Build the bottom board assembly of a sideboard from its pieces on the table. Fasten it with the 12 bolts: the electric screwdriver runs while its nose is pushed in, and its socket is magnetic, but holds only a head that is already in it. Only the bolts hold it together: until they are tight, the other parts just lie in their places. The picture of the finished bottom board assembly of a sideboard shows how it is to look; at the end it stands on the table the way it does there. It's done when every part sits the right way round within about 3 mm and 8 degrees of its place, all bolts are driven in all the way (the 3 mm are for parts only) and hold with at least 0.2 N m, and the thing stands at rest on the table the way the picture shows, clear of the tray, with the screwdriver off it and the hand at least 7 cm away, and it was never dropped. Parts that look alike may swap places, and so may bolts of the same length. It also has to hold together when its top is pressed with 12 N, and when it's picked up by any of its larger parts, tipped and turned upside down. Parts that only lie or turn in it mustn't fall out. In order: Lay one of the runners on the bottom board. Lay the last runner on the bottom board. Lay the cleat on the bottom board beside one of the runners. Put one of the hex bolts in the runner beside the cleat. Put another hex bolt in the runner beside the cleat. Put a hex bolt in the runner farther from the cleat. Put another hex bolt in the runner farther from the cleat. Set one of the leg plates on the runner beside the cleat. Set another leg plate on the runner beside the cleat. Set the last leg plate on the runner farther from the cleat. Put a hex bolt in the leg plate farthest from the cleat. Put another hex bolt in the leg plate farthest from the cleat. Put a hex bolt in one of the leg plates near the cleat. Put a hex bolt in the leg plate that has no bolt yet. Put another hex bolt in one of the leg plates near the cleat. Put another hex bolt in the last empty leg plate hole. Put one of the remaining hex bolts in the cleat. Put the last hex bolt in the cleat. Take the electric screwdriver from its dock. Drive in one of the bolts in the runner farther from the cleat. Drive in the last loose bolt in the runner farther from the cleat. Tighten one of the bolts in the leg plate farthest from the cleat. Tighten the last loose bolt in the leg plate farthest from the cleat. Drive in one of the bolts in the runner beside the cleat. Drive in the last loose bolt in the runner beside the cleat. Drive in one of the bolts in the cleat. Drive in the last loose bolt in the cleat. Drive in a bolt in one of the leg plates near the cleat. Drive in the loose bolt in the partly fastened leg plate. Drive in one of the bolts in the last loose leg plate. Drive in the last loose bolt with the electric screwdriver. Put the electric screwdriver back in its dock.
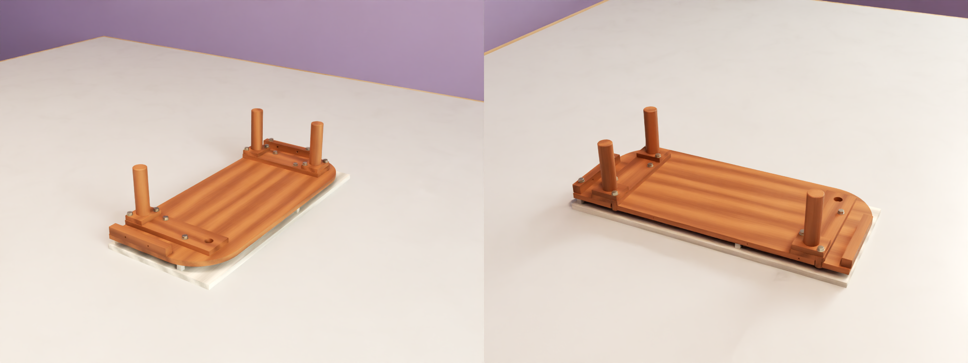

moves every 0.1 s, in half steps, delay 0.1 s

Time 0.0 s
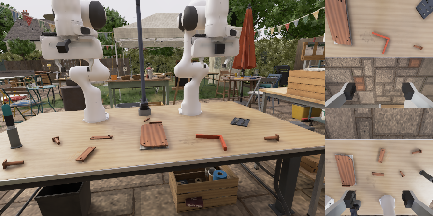C515 R421501412500600500401500488080e387429526 L558502435500600500599500512080e559428553

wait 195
R502502503
R504506507500500500460
R513516518500494500460
R522526531500488500460
R535538549500476500460
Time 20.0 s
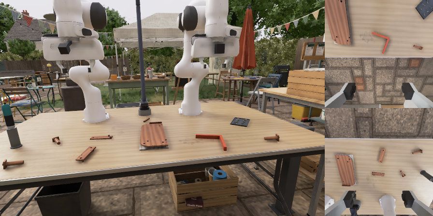C515 R422502414500600500401500487078e387429527 L558502435500600500599500512080e559428553

R541546562500466500461
R546554570500452500500
R545556571500444500500
R545556571500440500500
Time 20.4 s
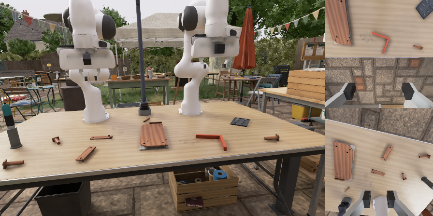C515 R430512426500600500407500463024e387428533 L558502435500600500599500512080e559428553

R549554571500438500500
R549554571500436500500
R549556571500436500500
R549560571500438500500
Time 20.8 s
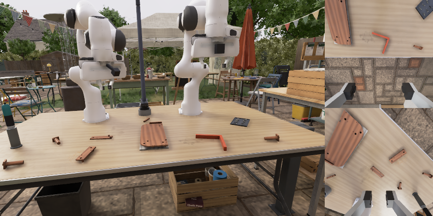C515 R440523441500600500433500426025e387427538 L558502435500600500599500512080e559428553

R550560573502438499500
R552560572502438499500
R552558572500442500500
R550558573500450500500
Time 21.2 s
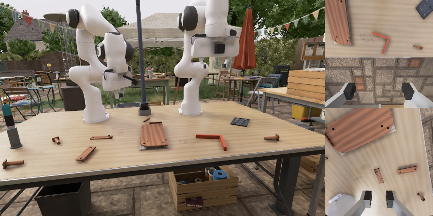C515 R450536455500600500473500404025e389427539 L558502435500600500599500512080e559428553

R550558573502458499500
R550558573502472499500
R553558574500484500500
R551560575
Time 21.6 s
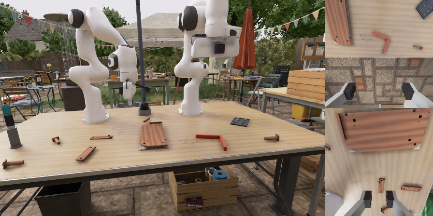C515 R461548470499600501504501400025e393428537 L558502435500600500599500512080e559428553

R550560573
R549560571501500497500
R549560571
R547558568
